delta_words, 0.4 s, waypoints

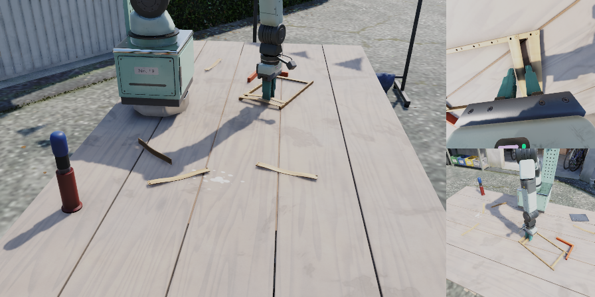R 161 608 1493, 0 100 0, -52 0 -86, 23. Camera 634, 0 48 88, 100 0 0

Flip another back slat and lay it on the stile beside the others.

R left 26 up 29 away 39 cw 12 tipright 3 open 9
